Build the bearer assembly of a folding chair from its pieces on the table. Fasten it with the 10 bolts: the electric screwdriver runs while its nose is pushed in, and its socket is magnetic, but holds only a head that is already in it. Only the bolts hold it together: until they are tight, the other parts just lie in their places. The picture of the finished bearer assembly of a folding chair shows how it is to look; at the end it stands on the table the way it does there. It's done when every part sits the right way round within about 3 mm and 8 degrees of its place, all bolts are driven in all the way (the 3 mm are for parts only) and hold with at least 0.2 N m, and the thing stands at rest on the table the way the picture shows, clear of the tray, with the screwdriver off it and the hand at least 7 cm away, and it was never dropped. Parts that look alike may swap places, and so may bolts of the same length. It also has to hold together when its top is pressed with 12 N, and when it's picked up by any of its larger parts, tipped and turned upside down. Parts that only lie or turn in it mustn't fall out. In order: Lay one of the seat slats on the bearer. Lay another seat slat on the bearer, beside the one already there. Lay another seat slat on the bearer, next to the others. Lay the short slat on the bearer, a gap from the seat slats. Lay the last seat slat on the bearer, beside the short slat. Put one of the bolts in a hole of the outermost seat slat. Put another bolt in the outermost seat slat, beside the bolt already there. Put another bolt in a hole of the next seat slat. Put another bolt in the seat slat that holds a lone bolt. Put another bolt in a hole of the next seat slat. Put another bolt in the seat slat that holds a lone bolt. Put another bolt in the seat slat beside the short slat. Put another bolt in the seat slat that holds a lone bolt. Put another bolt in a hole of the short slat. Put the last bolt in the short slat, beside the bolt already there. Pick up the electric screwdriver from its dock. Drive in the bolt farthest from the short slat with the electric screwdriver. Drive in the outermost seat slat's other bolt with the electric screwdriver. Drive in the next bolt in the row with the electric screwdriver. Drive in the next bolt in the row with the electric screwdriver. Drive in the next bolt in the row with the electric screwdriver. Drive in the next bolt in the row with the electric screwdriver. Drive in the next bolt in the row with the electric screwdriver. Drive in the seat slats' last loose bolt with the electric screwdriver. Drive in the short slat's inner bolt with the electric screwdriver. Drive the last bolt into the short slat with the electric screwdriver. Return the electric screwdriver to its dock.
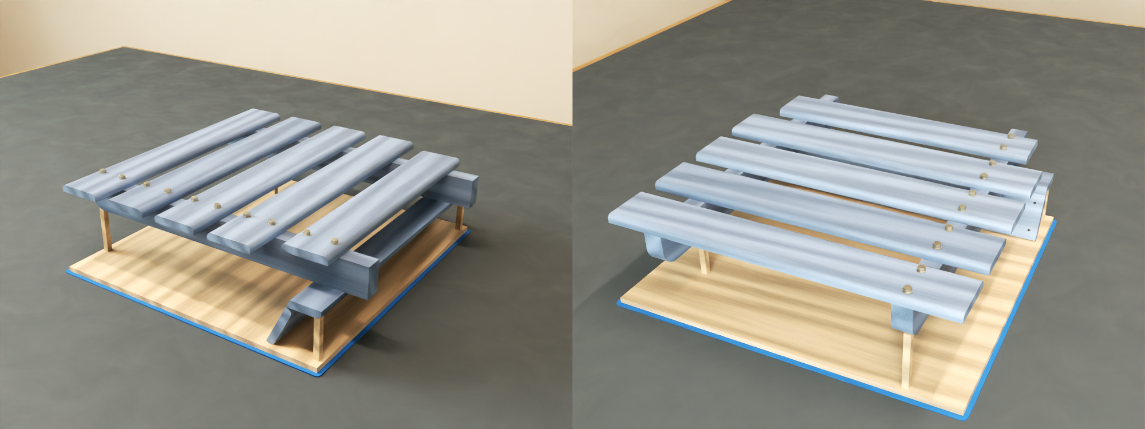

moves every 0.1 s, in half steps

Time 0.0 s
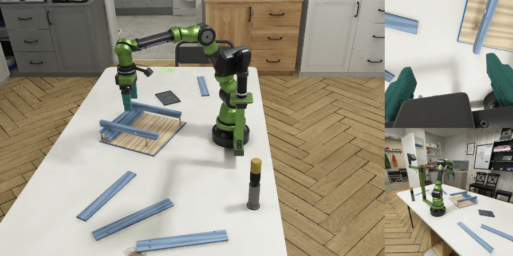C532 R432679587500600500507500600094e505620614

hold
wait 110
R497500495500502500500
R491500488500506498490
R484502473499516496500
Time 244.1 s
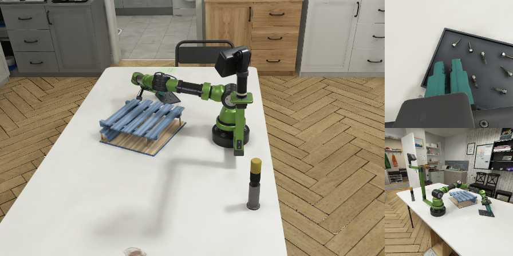C532 R447742736545567559580500440010e457681637

R500504500
R502502500500502498490
hold
R500500500500500500500
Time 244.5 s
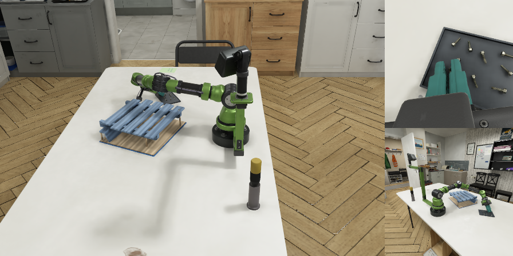C532 R447742736546567559579500439007e457681637

hold
hold
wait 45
R500498500
R502492500
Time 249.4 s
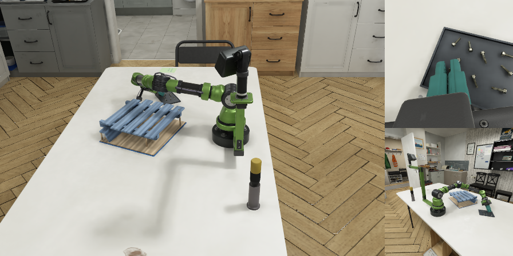C532 R447742736545567559579500439006e457681637

R503480495496498503500
R505464485491492506500
R508452470484486512500e514424468
R514444452477480515500
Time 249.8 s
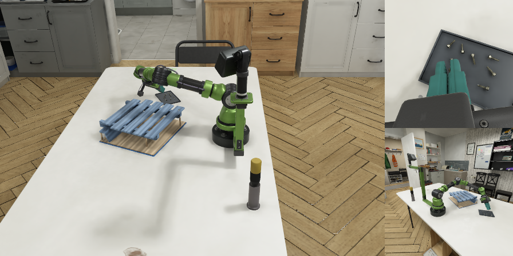C532 R448734731536574556584500446006e459671633

R521444436469474517500
R530452420463472518500
R536462411461470518500
R537470402458470515500
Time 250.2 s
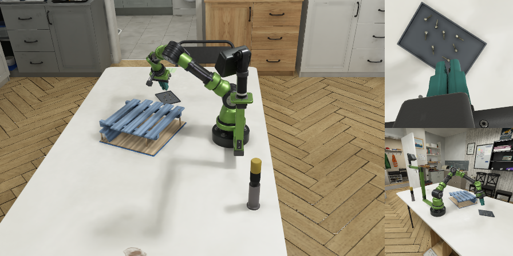C532 R454725717517589543593501463006e473642627

R536472398458470513500
R535474396457468509500
R533476393457468507500
R530476389454470506500
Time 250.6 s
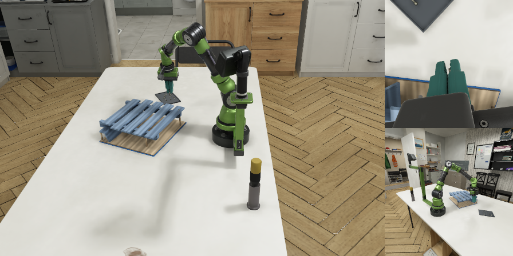C532 R462718691501599511599501488006e495624627

R527478388454470504500
R523484387455470499500
R516492390458470497500
R511502406464474495500
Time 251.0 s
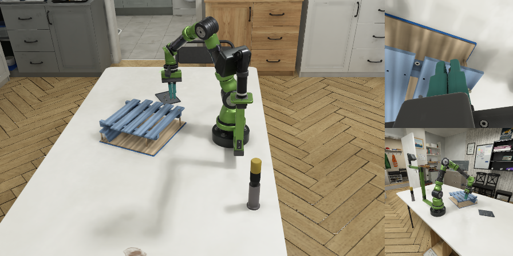C532 R467716668502598481599500511006e508618628

R507508425471480496500
R504512450481488496500
R500512471489494498500
R499506488496498499500
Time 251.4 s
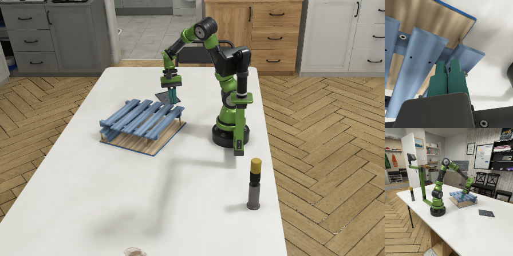C532 R467718658506595469598500519006e506619628

hold
hold
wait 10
R500502500
R499504496
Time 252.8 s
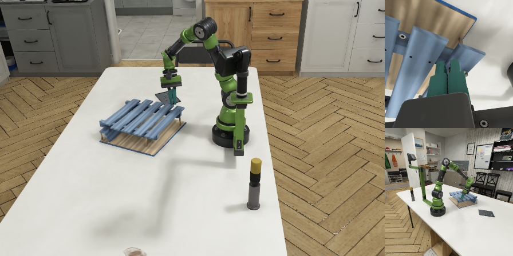C532 R467718658506595469598500519006e506619628

R500506492
R502506489
R502506489
R500506492
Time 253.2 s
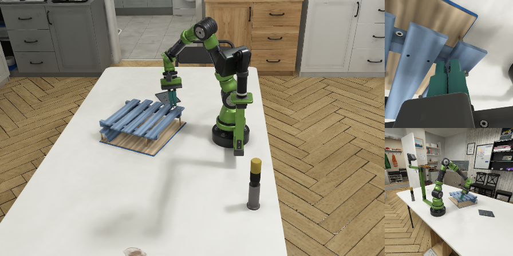C532 R468720656506595469598500519006e506619628

R501506496
R502506498
R502506498
R502504498
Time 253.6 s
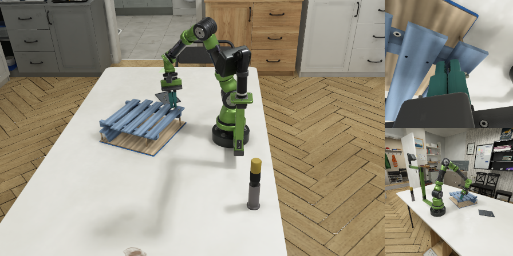C532 R468721655506595469598500519006e506619628

R501504496
hold
R500500498
R500500498
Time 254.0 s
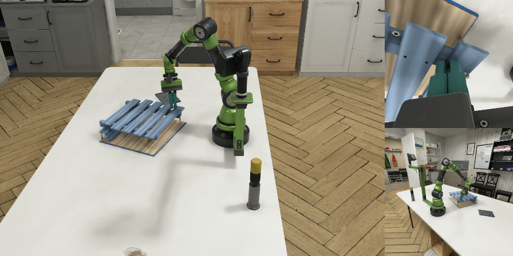C532 R468721655506595469598500519006e506619627

R502502498
R500504498
hold
hold
R500502498
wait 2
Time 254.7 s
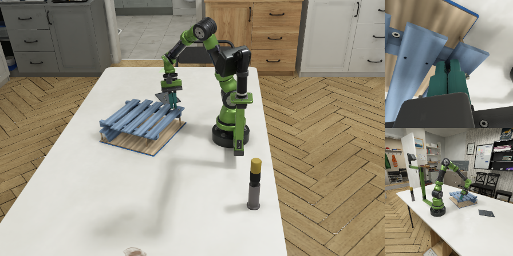C532 R468721655506595469598500519006e506619627

hold
R500502498500500500514
R500502498500500500505
hold
R500500498498500500500
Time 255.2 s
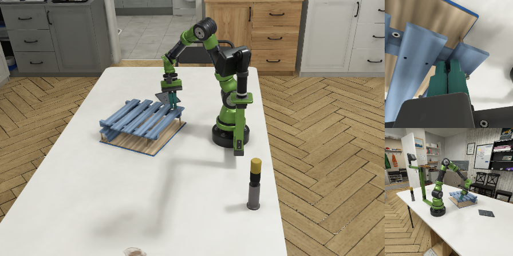C532 R468722655506595470598500519006e506619627

hold
hold
hold
hold
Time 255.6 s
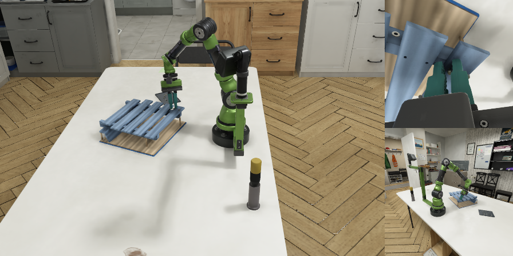C532 R468722654506595469598500519011e506619627

hold
hold
hold
hold
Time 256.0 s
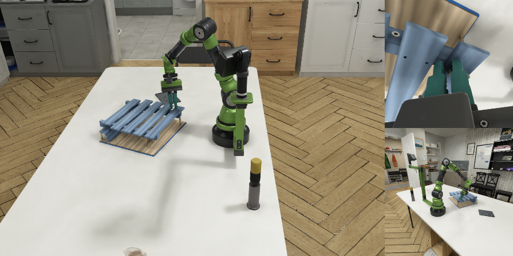C532 R468722654506595469598500519011e506619628

hold
hold
hold
hold
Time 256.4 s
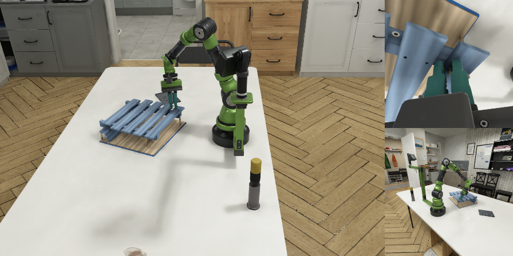C532 R468722654506595469598500519011e506619628

hold
hold
hold
hold
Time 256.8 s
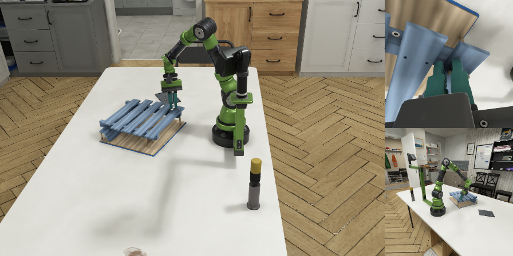C532 R468722654506595469598500519011e506619628

hold
hold
hold
hold
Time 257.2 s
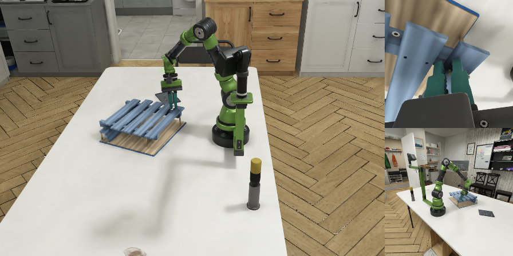C532 R468722654506595469598500519011e506619628

hold
hold
hold
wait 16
R500498500
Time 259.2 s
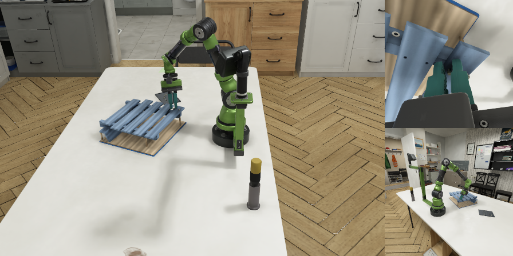C532 R468722654506595469598500519011e506619628

R500492500
R499482506502494500500
R497472517504488501500
R494470530509476502500
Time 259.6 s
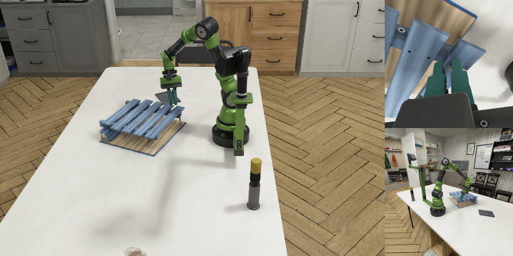C532 R467717657507596472597500525011e508618628

R493474542511464504500
R490484551513456505500
R488492558516450507500
R487500562516446509500
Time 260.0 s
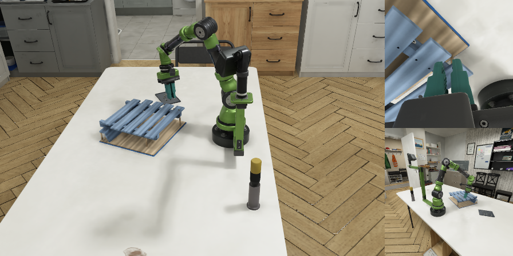C532 R465714668510598485582500557011e507619629

R487504566515446511503
R487508564513446514500
R485510563513446514500
R482512561512448516500
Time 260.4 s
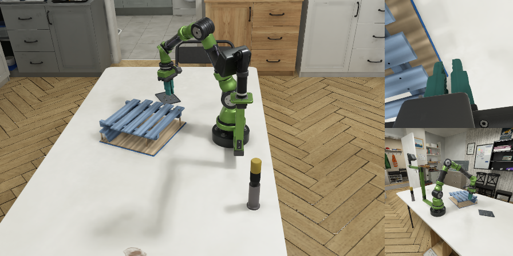C532 R462716682504600497553500585014e504620632

R484514559510446516503
R483514557508446517496
R481514557506446519500
R483516557504446520500
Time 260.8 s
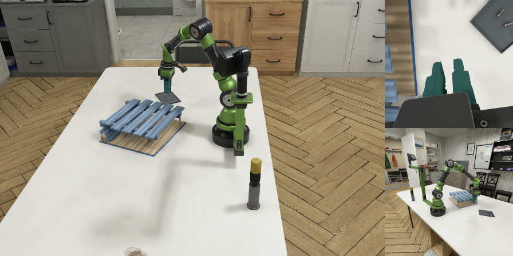C532 R458719695491600501516500599011e502622638

R485516554502446518506
R484516552500446518500
R484516552498446519500
R486518552498446519500
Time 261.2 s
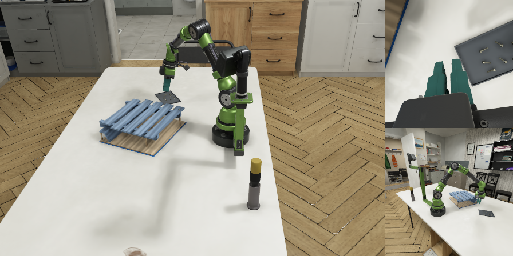C532 R455723706478597494476501597010e501626650

R486520552496446519500e492538567
R486522550494446518500
R487522546491446516500
R489524545489446517500
